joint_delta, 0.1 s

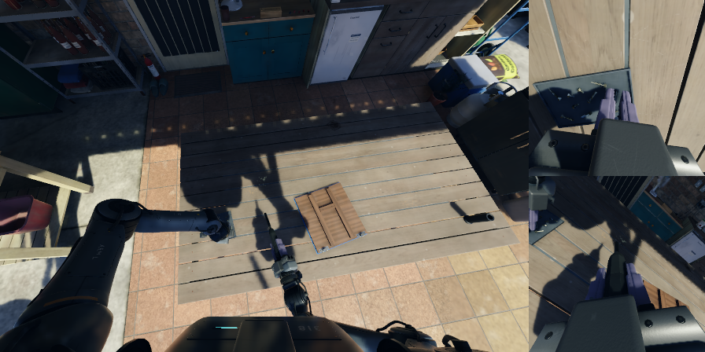R joints -15 27 -81 92 62 2 -26, 218 -52 173, 89 30 -35, 46 -59 67, 29. L joints 52 29 -125 85 -33 -29 48, 266 192 30, -1 0 -100, -100 6 1, 11. Torso joints 734. Base. Head 0 69. Camera 216 0 1001, 36 0 -93, 0 -100 0

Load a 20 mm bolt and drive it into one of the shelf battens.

R500500500499501502501471 L489491499477510508491500
